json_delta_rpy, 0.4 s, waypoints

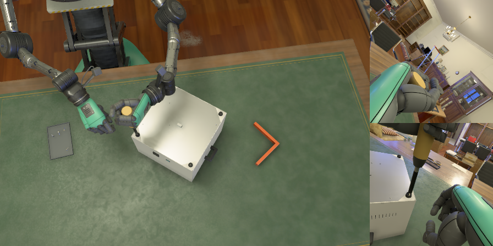R 656 113 219, 10 36 -93, 94 26 21, 2, tips 17 34 107, 18 60 108, 6 43 74, -10 40 66, -21 38 59. L 691 132 400, -1 -99 11, -99 0 -10, 0, tips 36 -63 103, 20 -36 70, 5 -34 69, -9 -33 63, -22 -32 60. Base. Camera 1095 311 1296, -36 5 -93, 14 99 0

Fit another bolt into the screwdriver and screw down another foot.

{"right": {"position": {"x": 0.4, "y": 0.2, "z": -0.3}, "thumb": {"thumb_x": 0.1, "thumb_y": 0.4, "thumb_z": 0.0}, "index": {"index_x": -0.4, "index_y": 0.5, "index_z": -0.2}, "middle": {"middle_x": -0.1, "middle_y": 0.1, "middle_z": 0.3}, "ring": {"ring_x": 0.0, "ring_y": 0.0, "ring_z": 0.1}, "little": {"little_x": 0.2, "little_y": 0.0, "little_z": 0.0}}, "left": {"position": {"x": 1.0, "y": 0.5, "z": 0.8}, "rotation": {"roll": -0.2, "pitch": 0.3, "yaw": 0.0}, "thumb": {"thumb_x": -1.3, "thumb_y": -2.1, "thumb_z": -1.0}, "index": {"index_x": 1.0, "index_y": -8.0, "index_z": -13.0}, "middle": {"middle_x": 0.0, "middle_y": -11.0, "middle_z": -8.0}, "ring": {"ring_x": -0.2, "ring_y": -9.0, "ring_z": -7.4}, "little": {"little_x": -0.3, "little_y": -9.8, "little_z": -12.2}}, "base": {"forward": 0.0, "left": -0.2, "turn_left": 0.0}}
